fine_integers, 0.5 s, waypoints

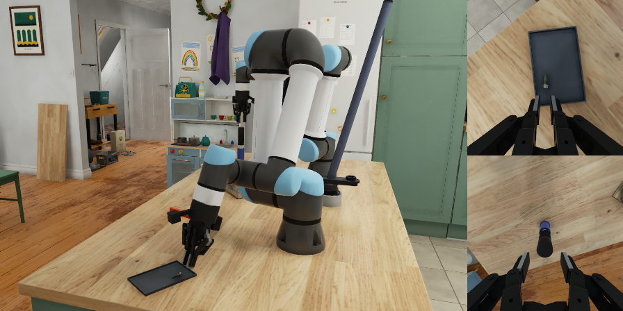R 494 -443 275, 1 0 -100, 35 94 0, 50. L 312 690 49, 21 26 -94, 77 -63 -1, 16. Camera -58 1540 522, 28 -94 -21, -96 -29 1
49359,-44288,27470,5536,30869,-6,5042,31233,69009,4924,-26710,-12625,-4599,1583

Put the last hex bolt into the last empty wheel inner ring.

49350,-44308,27471,5535,30858,47,5043,33278,71190,4170,-26777,-12503,-4592,1583
